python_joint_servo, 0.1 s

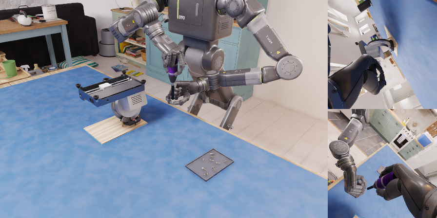R joints 67 -2 -64 85 77 -79 -23, 365 180 258, -2 0 -100, -18 98 1, 28, tips 15 27 124, 24 71 125, 6 71 125, -10 43 56, -22 42 51. L joints -4 52 -55 125 -66 -44 16, 361 183 113, 92 33 -21, -34 94 0, 0, tips 17 -41 106, 19 -53 108, 7 -44 67, -10 -42 60, -21 -40 54. Torso joints 347. Base. Camera 1058 834 621, -62 -62 -49, -71 70 0
right.servo_j([1.164, -0.038, -1.112, 1.489, 1.345, -1.370, -0.396])
right.gripper.move(0.028)
right.move_thumb(0.015, 0.027, 0.124)
right.move_index(0.024, 0.071, 0.125)
right.move_middle(0.006, 0.071, 0.125)
right.move_ring(-0.010, 0.043, 0.056)
right.move_little(-0.022, 0.042, 0.051)
left.servo_j([-0.069, 0.905, -0.964, 2.173, -1.159, -0.765, 0.275])
left.gripper.move(0.000)
left.move_thumb(0.017, -0.041, 0.106)
left.move_index(0.019, -0.053, 0.108)
left.move_middle(0.007, -0.044, 0.067)
left.move_ring(-0.010, -0.042, 0.060)
left.move_little(-0.021, -0.040, 0.054)
torso.move(0.347)
base.move(0.000, 0.000, 0.000)

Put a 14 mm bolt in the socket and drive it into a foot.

right.servo_j([1.166, -0.007, -1.084, 1.528, 1.343, -1.362, -0.370])
right.gripper.move(0.013)
right.move_thumb(0.017, 0.058, 0.112)
right.move_index(0.023, 0.055, 0.120)
right.move_middle(0.006, 0.056, 0.120)
right.move_ring(-0.010, 0.042, 0.056)
left.servo_j([-0.085, 0.903, -0.952, 2.180, -1.156, -0.782, 0.309])
left.move_thumb(0.017, -0.035, 0.107)
left.move_index(0.018, -0.059, 0.108)
left.move_middle(0.006, -0.044, 0.071)
left.move_ring(-0.010, -0.042, 0.063)
left.move_little(-0.021, -0.039, 0.057)
